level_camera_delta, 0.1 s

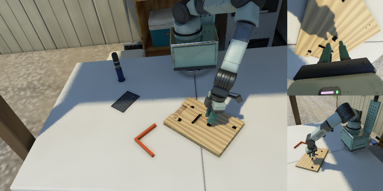R 170 821 703, -24 97 -2, 7 0 -100, 27. Camera 1654, -11 67 74, 99 16 0

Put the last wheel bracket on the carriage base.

R500500497500536500500
